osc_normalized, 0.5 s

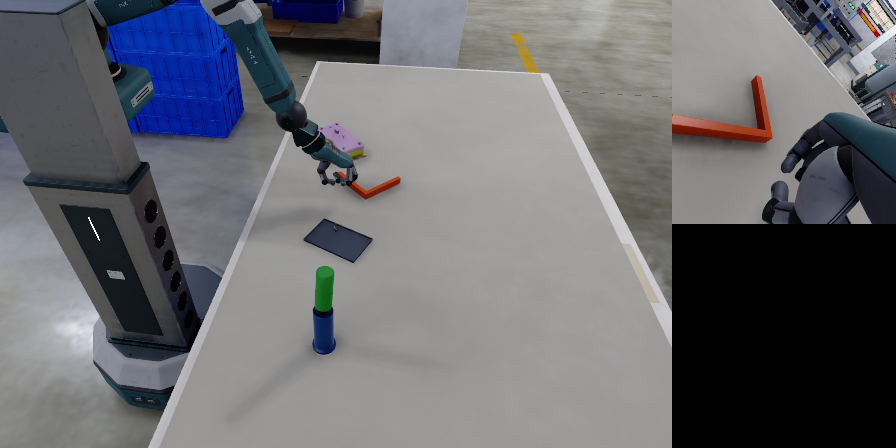R 50 -602 815, -6 0 -100, 4 -100 0, 5, tips 17 33 106, 18 61 108, 7 43 74. Base. Camera -930 -734 1551, 74 10 -66, 14 -99 0

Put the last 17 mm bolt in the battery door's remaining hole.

[-0.624, -0.039, -0.072, -0.005, 0.033, -0.204, 0.88, 0.006, -0.006, -0.005, 0.000, 0.000, 0.000, 0.000, 0.000, 0.000, 0.000, 0.000, 0.000]
